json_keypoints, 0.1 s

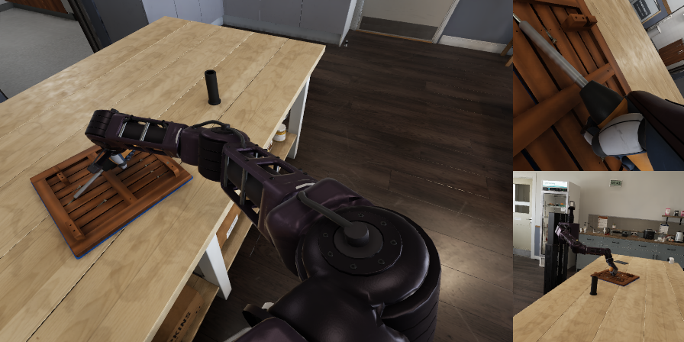R 664 -194 780, -10 -24 -97, 99 9 -12, 0, tips 31 50 88, 17 31 69, 5 25 65, -7 21 62, -18 23 63. Base. Head -51 50. Camera 100 -64 1299, 41 -50 -77, -77 -63 0
{"arm": {"points": [675.8, -164.5, 895.9, 654.4, -194.4, 781.3, 674.1, -192.6, 778.9], "thumb": [30.6, 50.5, 87.9], "index": [16.6, 31.1, 69.1], "middle": [4.6, 24.8, 65.1], "ring": [-6.7, 21.2, 62.3], "little": [-17.9, 22.6, 63.4]}, "base": [0.0, 0.0, 0.000], "head": [-0.886, 0.873]}

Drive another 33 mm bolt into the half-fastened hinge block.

{"arm": {"points": [675.9, -159.2, 895.9, 654.5, -190.4, 781.6, 674.2, -188.5, 779.1], "thumb": [28.3, 62.5, 80.8], "index": [17.6, 38.1, 42.1], "middle": [3.8, 37.9, 46.3], "ring": [-8.5, 35.1, 42.9], "little": [-18.6, 32.7, 37.3]}}
